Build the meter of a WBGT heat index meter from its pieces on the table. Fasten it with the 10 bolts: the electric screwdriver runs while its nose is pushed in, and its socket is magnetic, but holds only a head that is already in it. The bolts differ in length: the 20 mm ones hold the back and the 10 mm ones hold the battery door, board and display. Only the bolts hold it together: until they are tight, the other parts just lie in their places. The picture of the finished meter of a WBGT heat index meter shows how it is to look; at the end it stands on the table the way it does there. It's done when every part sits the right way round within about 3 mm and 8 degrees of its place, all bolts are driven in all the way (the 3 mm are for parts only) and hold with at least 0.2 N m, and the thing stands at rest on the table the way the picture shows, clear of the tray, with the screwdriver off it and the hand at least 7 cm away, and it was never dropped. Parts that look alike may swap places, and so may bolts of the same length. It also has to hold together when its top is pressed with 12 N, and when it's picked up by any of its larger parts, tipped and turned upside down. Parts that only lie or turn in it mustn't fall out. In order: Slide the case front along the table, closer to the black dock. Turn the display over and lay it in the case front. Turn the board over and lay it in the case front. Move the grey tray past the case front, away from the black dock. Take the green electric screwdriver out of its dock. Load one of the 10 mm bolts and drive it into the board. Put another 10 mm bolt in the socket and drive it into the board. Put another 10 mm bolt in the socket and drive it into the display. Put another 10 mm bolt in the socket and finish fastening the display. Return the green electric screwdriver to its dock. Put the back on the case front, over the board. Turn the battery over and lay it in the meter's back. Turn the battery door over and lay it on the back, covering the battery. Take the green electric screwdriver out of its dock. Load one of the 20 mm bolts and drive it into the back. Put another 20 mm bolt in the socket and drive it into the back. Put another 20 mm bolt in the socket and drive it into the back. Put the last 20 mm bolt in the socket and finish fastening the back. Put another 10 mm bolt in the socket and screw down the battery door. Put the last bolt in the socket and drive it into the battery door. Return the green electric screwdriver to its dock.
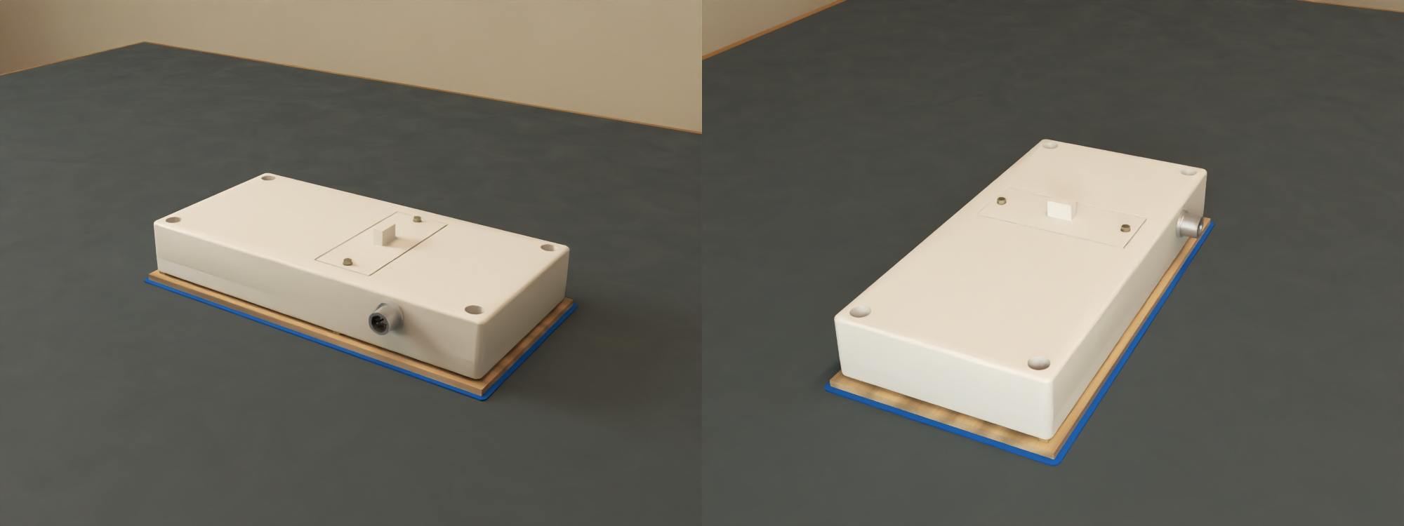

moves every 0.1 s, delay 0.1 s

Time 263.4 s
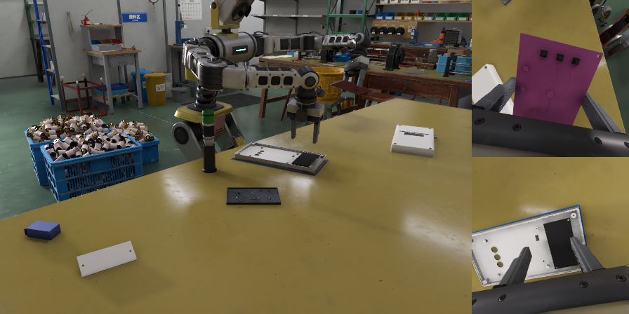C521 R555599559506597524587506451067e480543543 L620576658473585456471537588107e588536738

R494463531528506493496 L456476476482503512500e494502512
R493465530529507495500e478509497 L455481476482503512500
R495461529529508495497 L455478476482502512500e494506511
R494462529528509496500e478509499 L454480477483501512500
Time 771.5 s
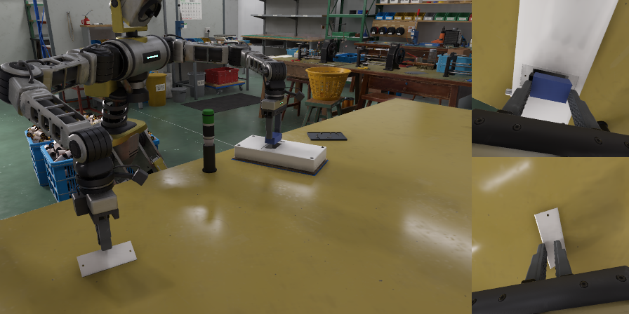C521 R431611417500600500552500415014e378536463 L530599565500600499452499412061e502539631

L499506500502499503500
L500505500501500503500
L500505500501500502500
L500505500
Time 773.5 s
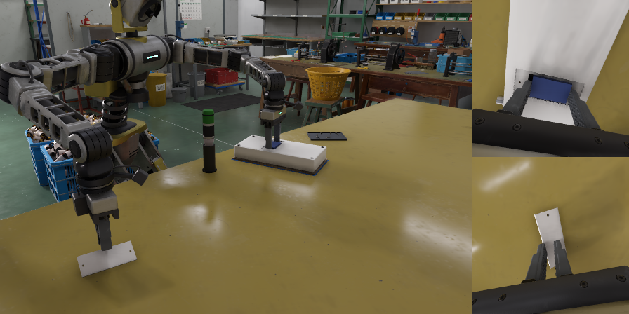C521 R431611417500600500552500415014e378536463 L530608565501600499453500412061e501543631

hold
hold
hold
L500500500500500499500
hold
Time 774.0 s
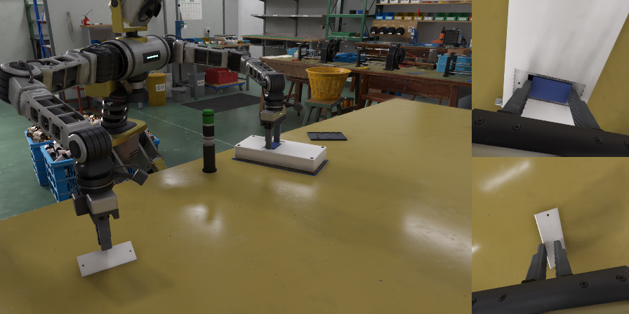C521 R431611417500600500552500415014e378536463 L530609565501600499453500412061e501543631

hold
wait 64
R500501499
R502503497
R504504494
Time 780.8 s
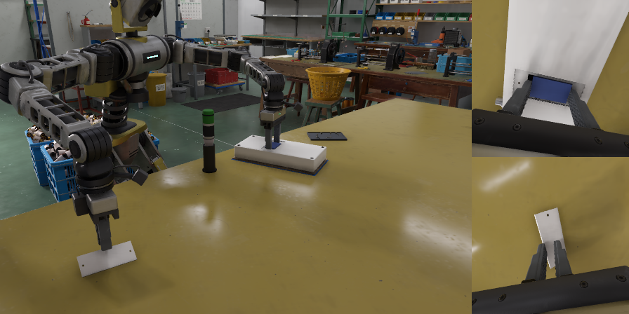C521 R431611417500600500552500415014e378536462 L530609565502600499453500412061e501543631

R504505493
R503506493
R502506496
R500505499
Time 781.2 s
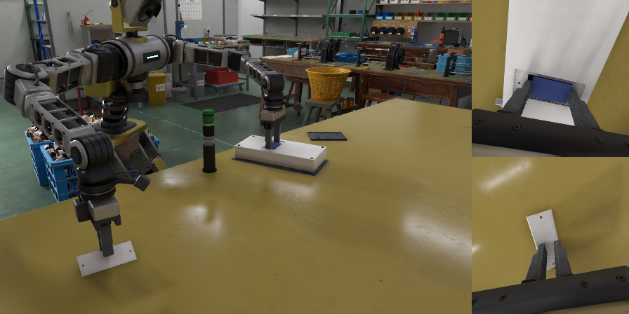C521 R432613414500600500552500415014e382537462 L530609565502600499453500412061e501543631

R499504502
R498502504
R498501504
R498502504
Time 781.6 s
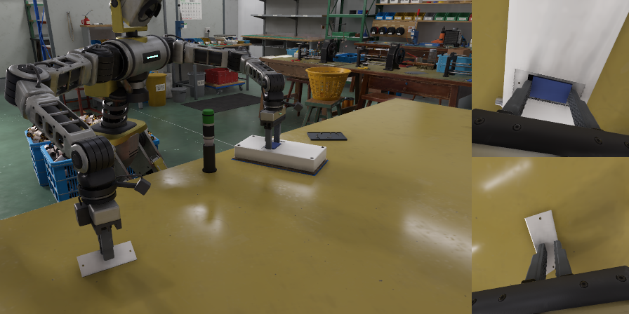C521 R432615415500600500552500415014e382537462 L530609565502600499453500412061e501543631

R498503504
R498503504
R498502503
R498503503
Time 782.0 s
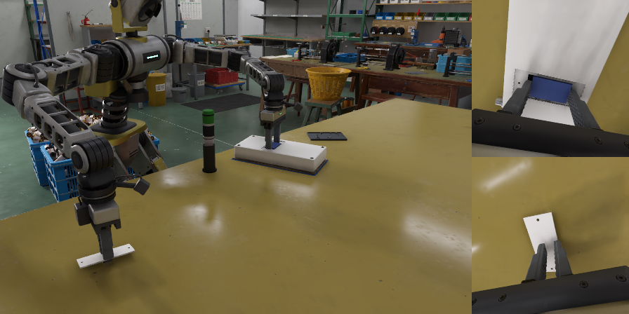C521 R431616416500600500552500415014e381537462 L530609565502600499453500412061e501543631

hold
R499501501
R500498501
R500496500500500500540
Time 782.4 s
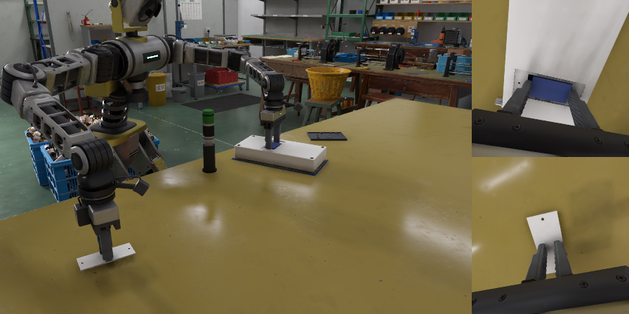C521 R430617417500600500552500415014e380537462 L530609565502600499453500412061e501543631

R500497499500500499540
R500499500500500500533
hold
R501500500500500500500
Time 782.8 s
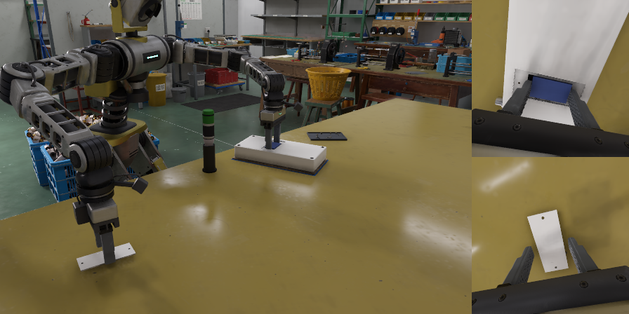C521 R430616417500600500552500415059e379536462 L530609565502600499453500412061e501543631

hold
R500500500
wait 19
R500501500
R500503500
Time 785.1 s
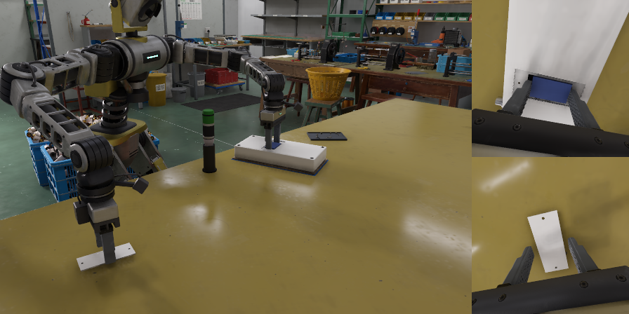C521 R430616417500600500552500415059e379536462 L530609565502600499453500412061e501543631

R500505500
R500505500
R500505500
R500504500
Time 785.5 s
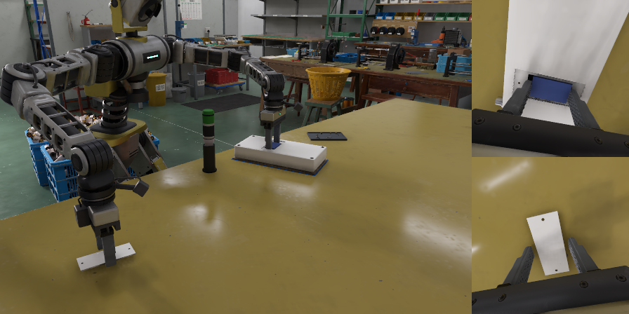C521 R431618417500600500552500415059e380537462 L530609565502600499453500412061e501543631

R499503500
R500502500
R500501500
hold
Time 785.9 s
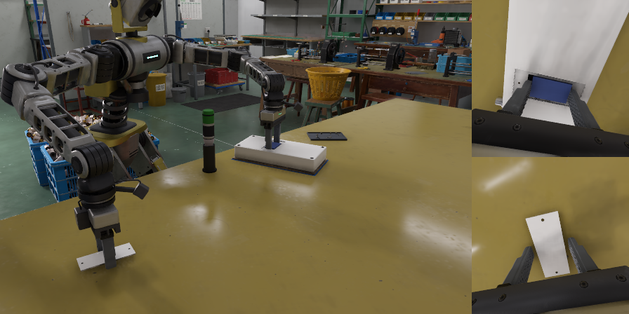C521 R430619417500600500552500415059e380537462 L530609565502600499453500412061e501543631

R500500500500500500460
R500500500500500500460
R500500500500500500460
R500500500500500500490
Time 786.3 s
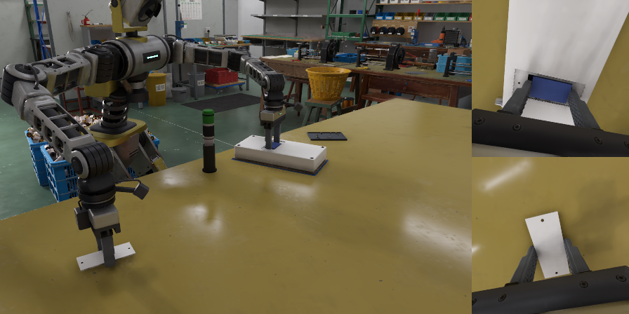C521 R430619417500600500552500415044e380537462 L530609565502600499453500412061e501543631

R500500500500500500490
R500500500500500500490
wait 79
R500498500
R500491500
R500482500 L499500499500500500515
R500474500501498498500
R501469500503496495500
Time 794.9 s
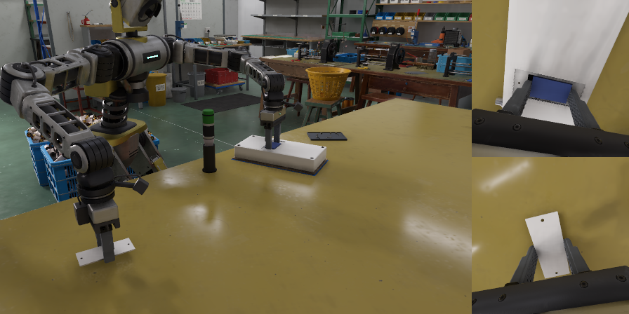C521 R430615417500600499552499415044e379536462 L530609565502600499453500412061e501543631

R502460501505494492500
R503452502506492490500 L500499500
R503448503507491489500 L500491500
R504448504508490488500 L500481501
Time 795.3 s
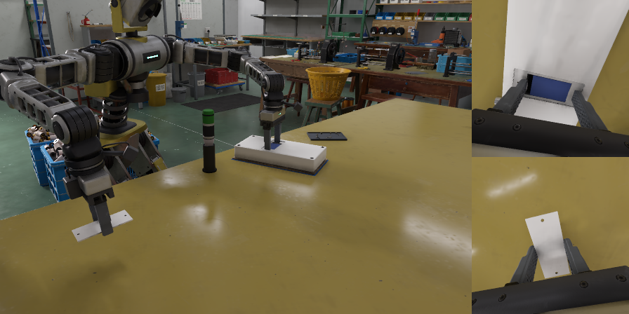C521 R431597418511599506559498420044e373534464 L529608565501600499453500412076e501543631

R507451512508490487500 L498473502499500501500
R511455522509490487500 L495471503497501504496
R516464533510490487500 L490472507490504510500
R520475542510491488500e490503504 L483473511482506516497
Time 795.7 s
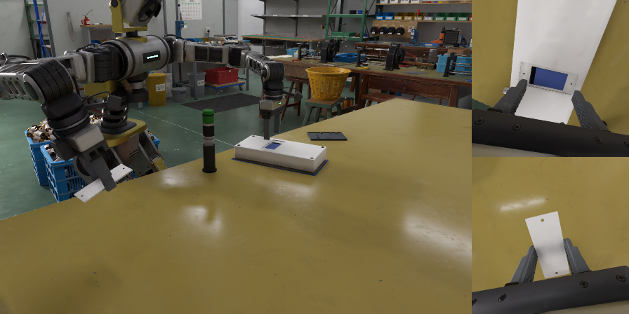C521 R434576423527594521570495429044e371533465 L528598565499600497453497412073e502538633

R523483548510492489500 L479472513478506519500
R523488550510492490500 L477471514476505519496
R523490550510492490500 L477469515475503518500
R522490550510493490500 L477467516474502518497
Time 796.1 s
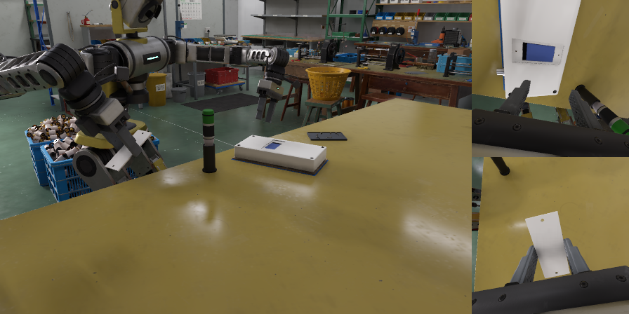C521 R443567443539584538578492438044e367534466 L520586571474591468451459423066e501542652

R522490550510494491500 L477465517473500517500
R522491550510494492500e499504501 L477464518473498516496
R522491550511494492500 L478463520473495515500e476513545
R522490550511494492500e503502498 L478461519473493514496
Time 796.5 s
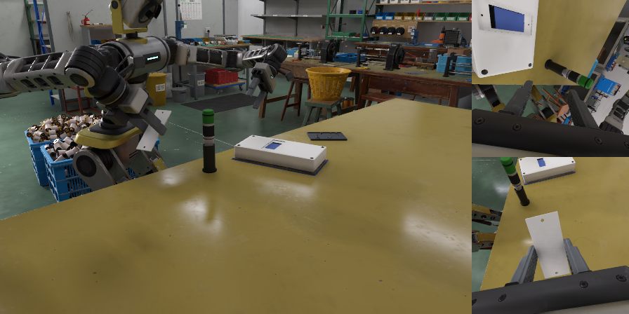C521 R452563465544572553583490445044e364534467 L510571578455563437466422447059e495550671

R522490550511494493500 L478462515473491513500e469510541
R522491550511495493500e509505496 L479467508475489513483
R522489549511495493500 L482471496477487511500e474509525
R521490548511495494500e514504494 L484480485481487510494
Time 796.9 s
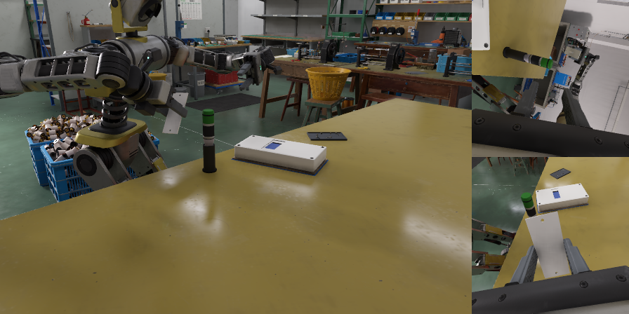C521 R462558487546557568587489451044e367534466 L500554584457524413487403480038e482554689

R521489548511495495500 L490487482487490508500e490509505
R520490548511495496500 L495496485492493505500
R521489548511495496500 L498498492
R521490548511495496500 L499501498499499501500
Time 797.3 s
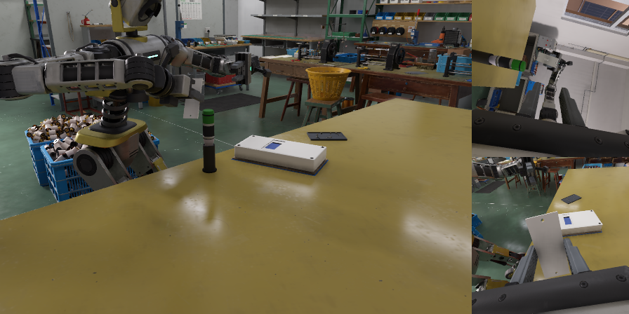C521 R470553508544542580589489456044e374533464 L496548578470500405500400500032e477558692

R521488548511496496500
R520488548511496497500e534500495 L500501500
R521490548511496498500
R521492547511496498500e542502498
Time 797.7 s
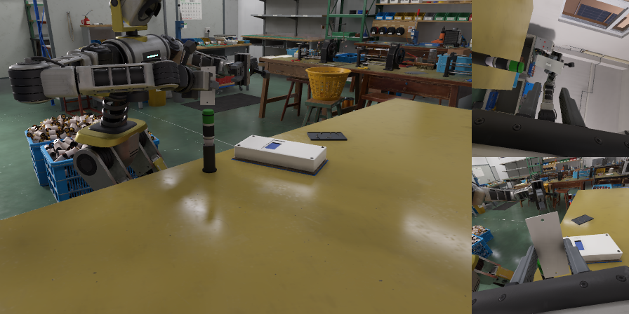C521 R479548529539525588592492462044e388534461 L496548577471499404501400501032e477558692

R520495548511496499500
R519498548510496499500
R516502545510496500500e544513507
R514505540509497500500
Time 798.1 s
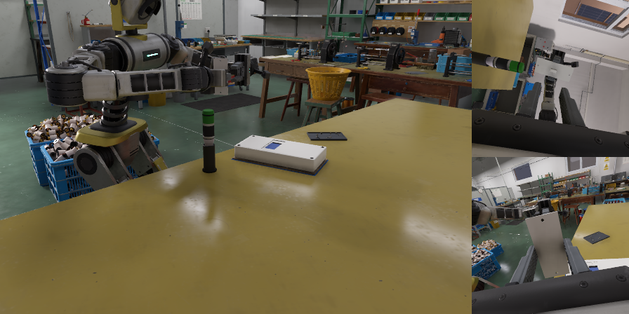C521 R487545551533510594594496467044e407537462 L496548577471499404501400501032e477558692

R510505530506498500500
R505504519504499500500
R502504508
hold
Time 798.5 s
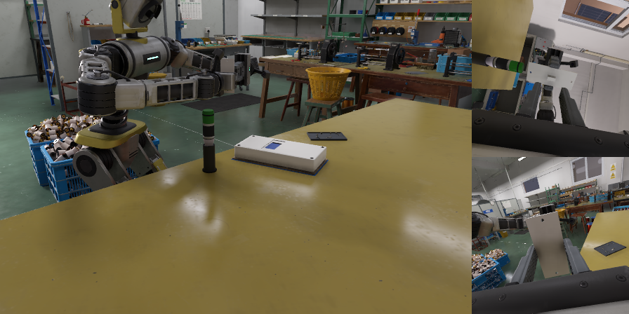C521 R492547564529501596596499471044e420543465 L495548577471499404501400501032e477560692

hold
R500500500
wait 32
L499500499
L497500493
L496500487500499500500
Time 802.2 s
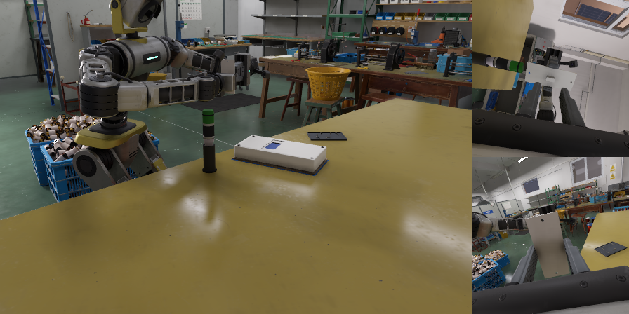C521 R492548565530500596596500470044e421543465 L495548577471499404501400501032e477560692

L495500484500498500500
L494500484500498500500
L494499485500498500500
L496499487
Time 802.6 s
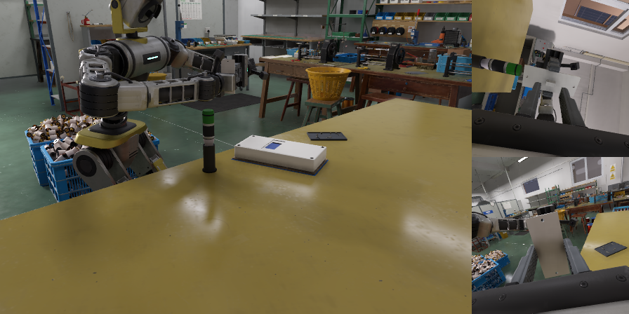C521 R492547565530500596596500470044e421543465 L493548570473499404501400501032e480561688

L497500489
L498500491
L498500492
L498500493
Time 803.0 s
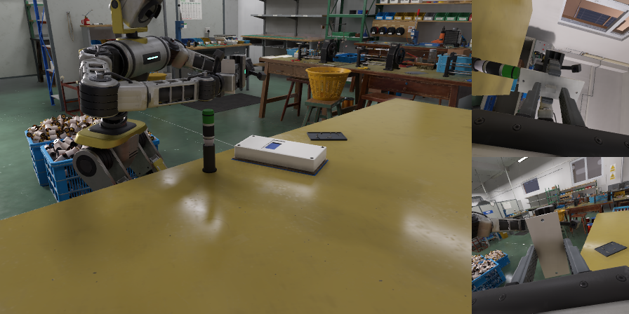C521 R492548565530500596596500470044e421543465 L492548565474499404501400501032e482561685

L498500496
hold
L500500500
L500500500500500500468
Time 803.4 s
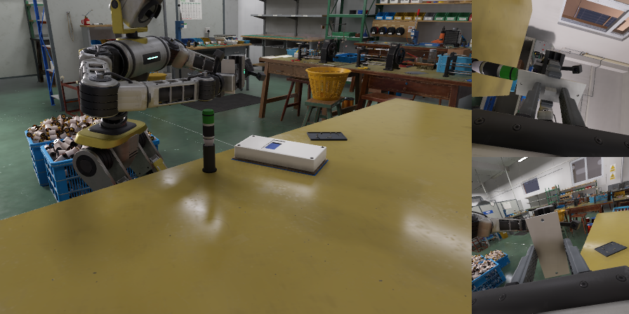C521 R492547565530500596596500470044e421543465 L491548563474499403501400501032e483561684

hold
L500500500
hold
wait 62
R500500500500499500514
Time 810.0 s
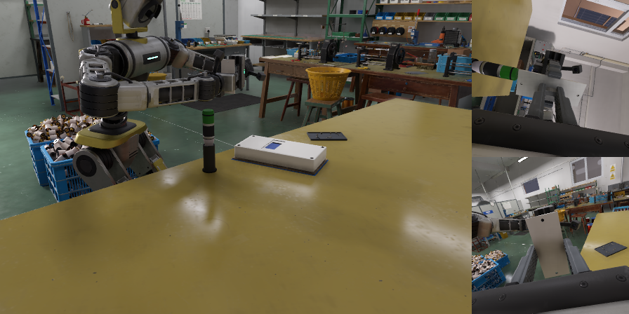C521 R492547565530500596596500470044e421543465 L491548563474499403501400501017e483561684

hold
R500500500500500500500
hold
hold
hold
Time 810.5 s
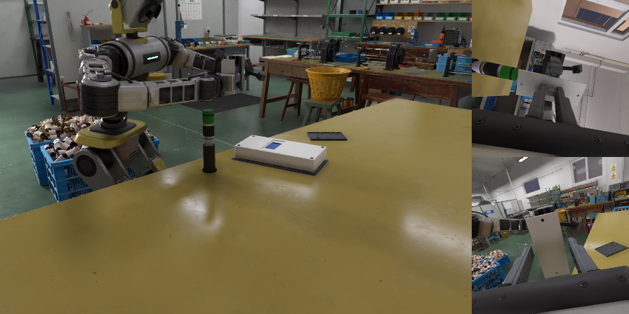C521 R492547565529500596596500471058e421543465 L491548563474499403501400501017e483561684

R499500498
R497500489
R494500481
R492498477500497502500
R491496479498493505500 L501500502
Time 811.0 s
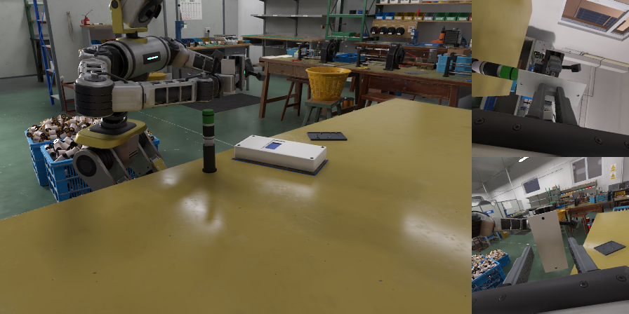C521 R491548560529500596596500471058e417543464 L491548563474499403501400501017e483561684

R492495486494487511500 L503500510
R491495493489483516500 L507503517501500499500
R490500496485482519500 L515513518505504497500
R489506495482485520500e521472508 L522523513510508495500
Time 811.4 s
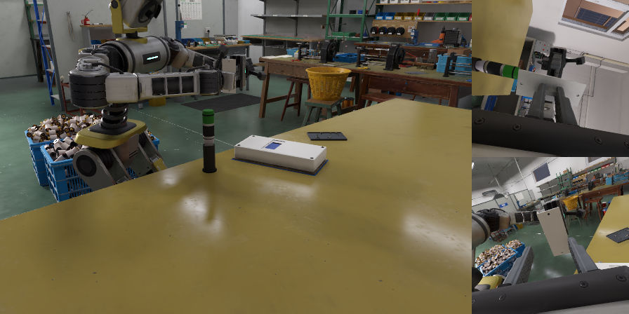C521 R487546554511512599598513487058e418537464 L493548567474500403500400500017e481561687

R489510494479489519500 L525530502515510494500
R489510493476492517500 L525534494518510492500
R490512492474496516500 L525534491522510490500
R491513492473500515500 L524533492525509489500
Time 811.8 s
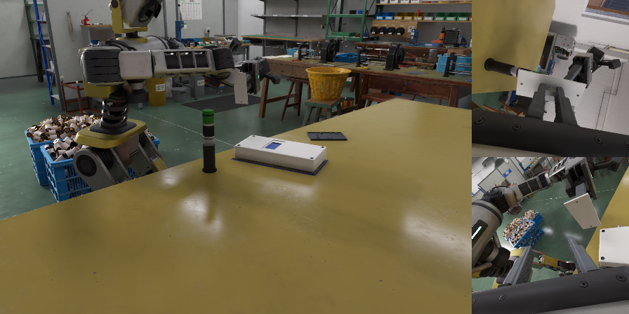C521 R482549551486541590592538496058e425525467 L503561569462522410490402481017e487558680

R491513491472503513500 L524532493526508488500
R492512490471506510500e505469511 L525532494526506488500
R493511491471509508500 L525531494526505488500
R494511491472511506500 L523530495526503487500
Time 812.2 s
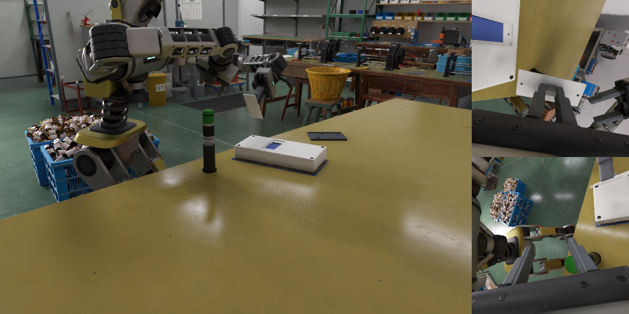C521 R478555547479571567583549474058e429513472 L514575566458559431470419449017e497549664

R496511491473513504500 L521528497526502486500
R498510491474515501500e500469516 L520525499526501485500
R498511492474517498500 L518523499525499484500
R498512492475518496500 L516523499524498483500
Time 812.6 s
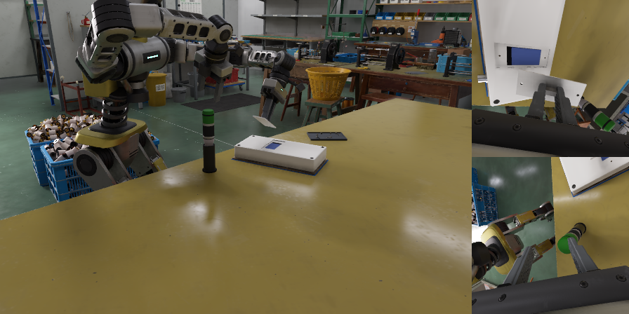C521 R476560543484592536571536440058e429501478 L523587565471588462455453424017e502540647

R499511493479518495500 L514524500521497484500
R500509495483517494500 L511523500517497486500
R500506497487512495500 L507517501512498490500
R500503498492507497500 L503510502508499494500
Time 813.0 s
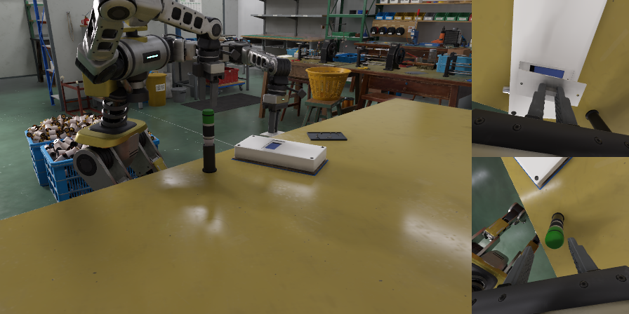C521 R476565540497600508553508416058e429489486 L530598565494600492452490413017e502536634

R500502499496504499500 L501505501504499497500
hold
hold
hold
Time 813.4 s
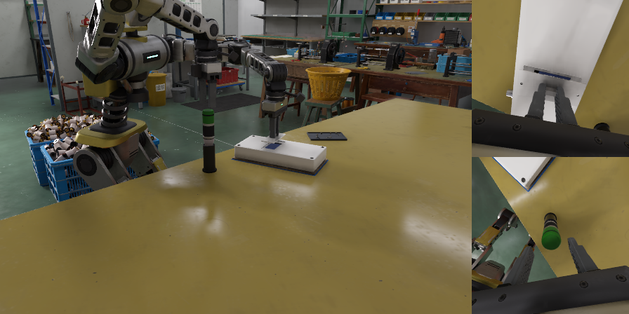C521 R476566539500600500547500412058e430486489 L531600566500600500453500412017e502536631

hold
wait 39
L499504500500500501500
L499510500500500502500
L499513499500500503500
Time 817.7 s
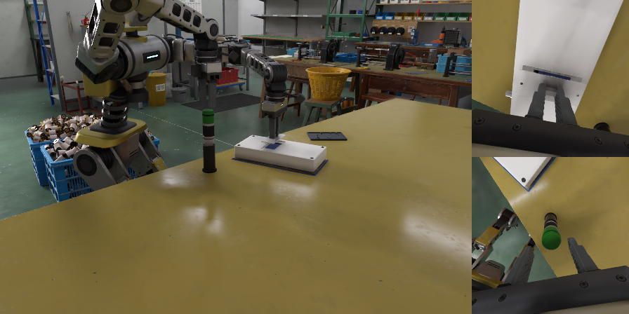C521 R476566539500600500547500412058e430487489 L530602566499600500453499412017e502536631

L499512499500500503500
L499509500
L499508500
L500505500
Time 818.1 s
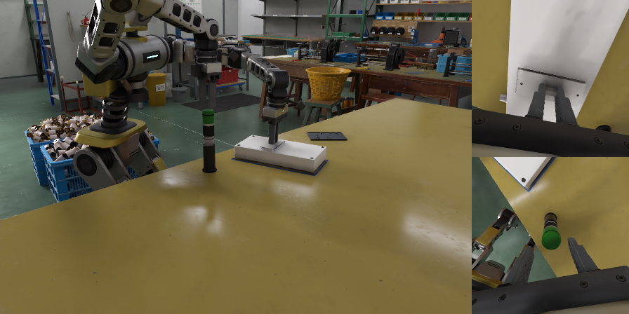C521 R476566539500600500547500412058e430487489 L530606566495600500453498412017e501539629

hold
R501500500 L501502501
L501502502
L501502503
L501501502
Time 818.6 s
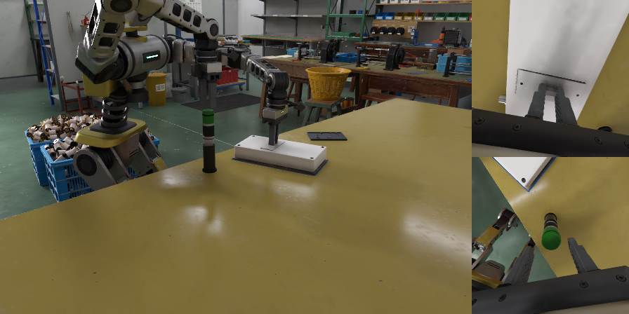C521 R476566539500600500547500412058e430487489 L530607566496600499452497412017e501540629

L501501501501499501500
L501501500
L502501499
hold
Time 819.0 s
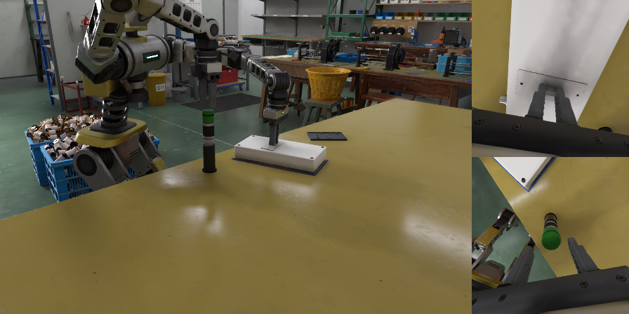C521 R476566539500600500547500412058e430487489 L530607566495600500453498412017e501540629

R500500500 L501502499499500498500
L501503499499500496500
L501503499499500496500
hold
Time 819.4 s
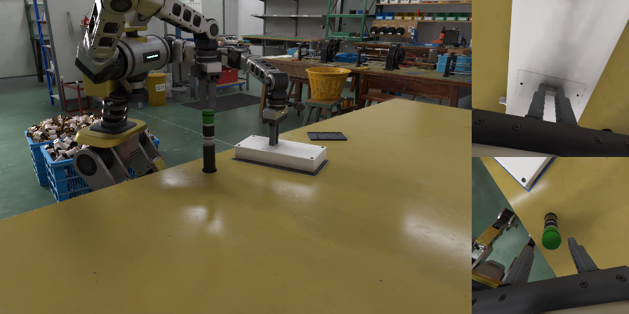C521 R476566540500600500547500412058e430487489 L530607566498600500453499412017e501540629

L501502500
hold
hold
hold
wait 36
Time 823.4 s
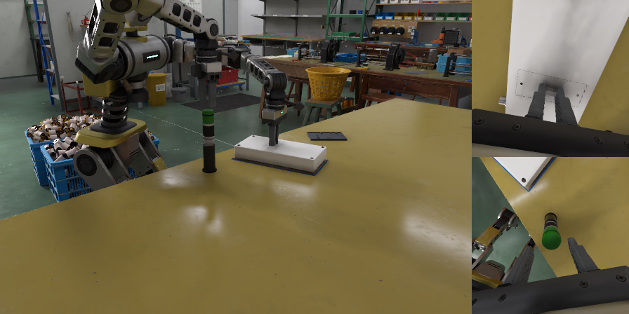C521 R476566540500600500547500412058e430487489 L530608566499600500453499412017e501540630

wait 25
L501502500500500500515
hold
hold
hold
hold
L500499500
L499497500
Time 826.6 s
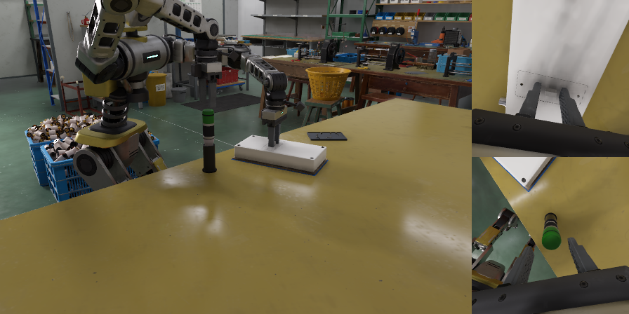C521 R476566540500600500547500412058e430487489 L531608566499600500453499412032e501540630

L499488500
L499479501
L497473504
L494472510
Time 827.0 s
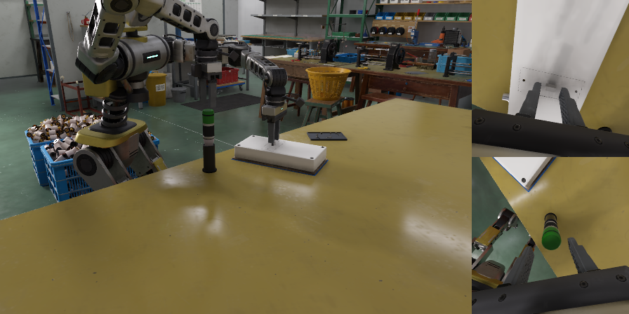C521 R476566539500600500547500412058e430487489 L530603566500600500453499412032e502537631

L488477524e502483530
L482484537
L479491545
L478495547
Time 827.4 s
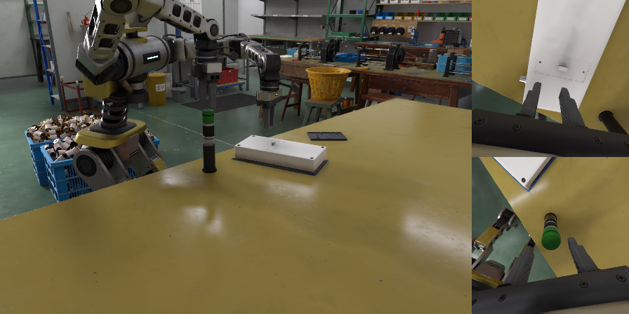C521 R476566539500600500547500412058e430487489 L525593576500600499453499412032e502531644

L477498547
L476498546
L476499546
L476499547
